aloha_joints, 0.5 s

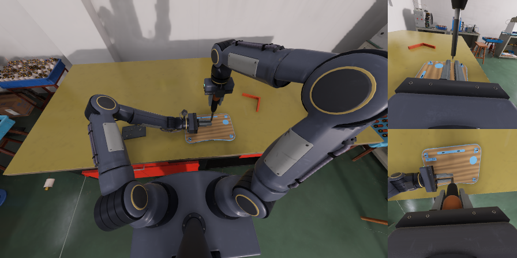R joints -35 21 -20 95 -13 71 21, 439 -139 268, 0 0 -100, 0 -100 0, 34. L joints 14 73 27 100 72 42 18, 439 -131 103, 0 -100 -8, -100 0 1, 9. Torso joints 481. Base. Camera 41 -6 718, 51 -5 -86, -9 -100 0
[0.237, 1.275, 0.468, 1.737, 1.254, 0.732, 0.305, 0.08, -0.616, 0.371, -0.355, 1.650, -0.222, 1.246, 0.361, 0.31, 0.481, 0.000, 0.000, 0.000]

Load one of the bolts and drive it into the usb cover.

[0.263, 1.142, 0.428, 1.851, 1.325, 0.564, 0.291, 0.00, -0.614, 0.478, -0.336, 1.560, -0.195, 1.240, 0.381, 0.22, 0.481, 0.000, 0.000, 0.000]
